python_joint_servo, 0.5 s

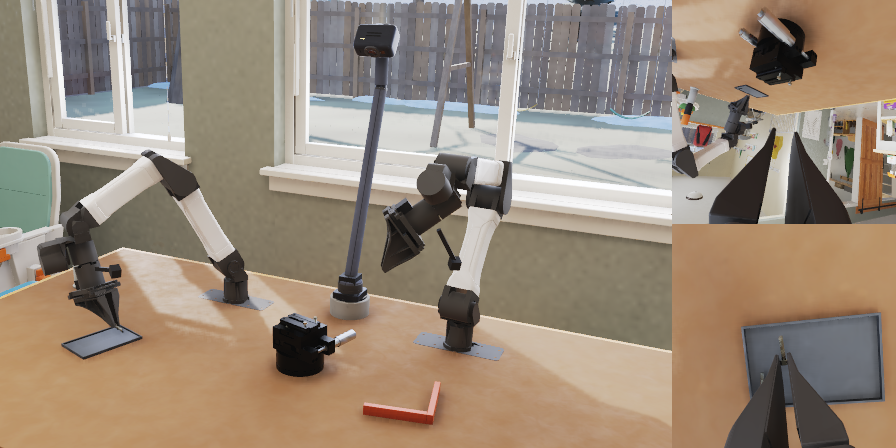R joints -34 28 93 67 71 67, 394 -410 45, 8 34 -94, 98 -21 0, 8. L joints 6 -35 112 67 48 -43, 248 187 235, 36 -71 -60, 89 45 0, 17. Camera 1555 667 728, -87 -40 -28, -42 91 2
right.servo_j([-0.591, 0.492, 1.621, 1.163, 1.236, 1.167])
right.gripper.move(0.008)
left.servo_j([0.111, -0.605, 1.960, 1.163, 0.840, -0.753])
left.gripper.move(0.017)

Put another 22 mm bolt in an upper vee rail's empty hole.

right.servo_j([-0.572, 0.482, 1.615, 1.171, 1.253, 1.162])
right.gripper.move(0.003)
